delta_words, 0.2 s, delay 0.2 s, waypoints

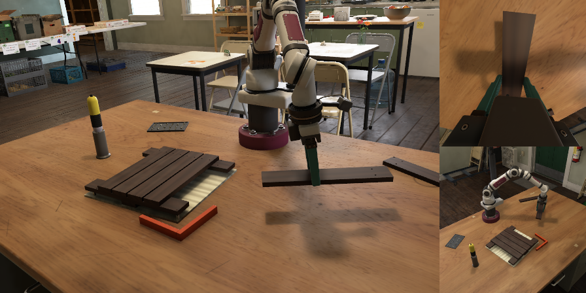R 186 406 783, 15 99 8, 5 -9 99, 47. Camera 506, -3 38 92, 100 7 0

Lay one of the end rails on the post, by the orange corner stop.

R left 44 down 3 away 17 tipaway 2 ccw 10 close 10
